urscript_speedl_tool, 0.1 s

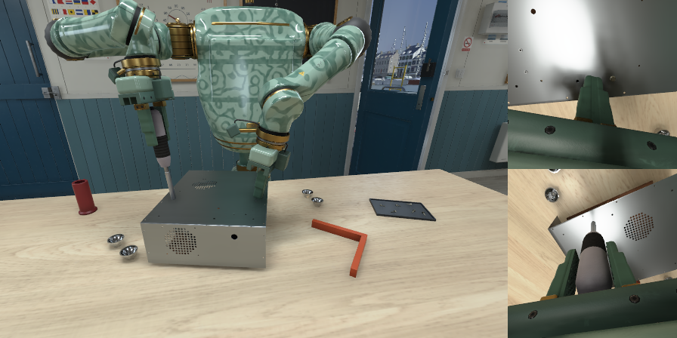R -205 112 498, 8 100 -2, 24 0 97, 35. L 9 245 498, -20 98 8, 36 0 93, 0. Base. Camera 364, 0 35 94, 100 1 0

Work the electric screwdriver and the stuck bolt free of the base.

speedl(in_tool([0.000, 0.000, 0.000, 0.00, 0.00, 0.00]), a=5) # right
rq_move(173) # right
speedl(in_tool([0.000, 0.000, 0.000, 0.00, 0.00, 0.00]), a=5) # left
rq_move(254) # left
set_base([0.000, 0.000, 0.00])
